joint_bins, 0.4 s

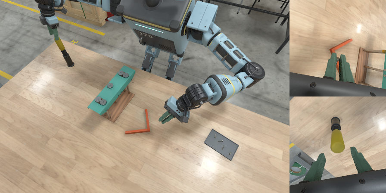R joints 138 93 -83 117 -89 103 -137, 395 -506 249, 21 -7 -98, 34 94 0, 58. L joints 91 66 -57 112 85 -59 -135, 556 265 144, 44 -47 -77, -6 -87 50, 8. Torso joints 352. Base. Camera 904 370 901, -47 -27 -84, -46 89 -2

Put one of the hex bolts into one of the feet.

128 128 128 128 128 128 128 134 122 116 131 161 93 155 131 0 128 128 128 128
